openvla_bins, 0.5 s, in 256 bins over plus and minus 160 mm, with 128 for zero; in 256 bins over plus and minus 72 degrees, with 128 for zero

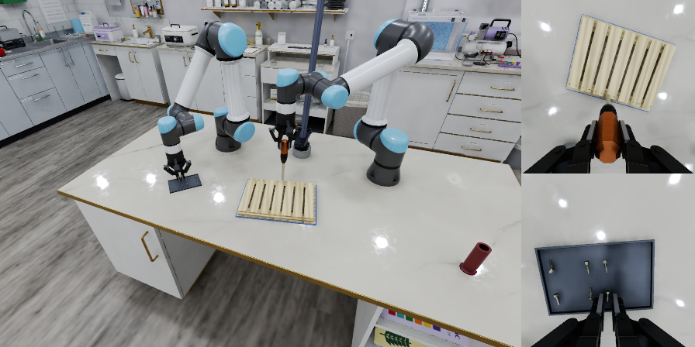R -387 12 1292, 2 80 60, -96 19 -22, 10. L 100 -123 1122, 2 81 59, -99 9 -9, 29. Camera 805, -3 -80 -60

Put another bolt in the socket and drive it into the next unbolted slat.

128 128 128 128 128 128 30 128 131 130 128 128 128 30
